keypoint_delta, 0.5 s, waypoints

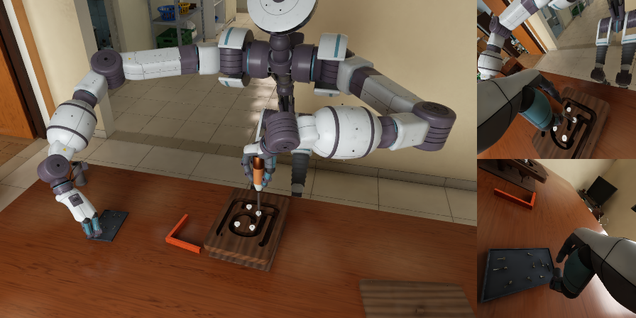R -520 941 951, 0 100 0, 69 0 -73, 5, tips 24 40 133, 27 76 135, 8 55 92. L 55 725 960, 2 100 -1, 62 -2 -79, 24, tips 21 -37 153, 34 -81 154, 9 -83 154. Base. Camera 971, -1 56 83, 100 2 0

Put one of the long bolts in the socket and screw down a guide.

R500500500t500500500i500500500m500500500 L503500499490500511508499488t502475492i498512497m500513495 B500500500
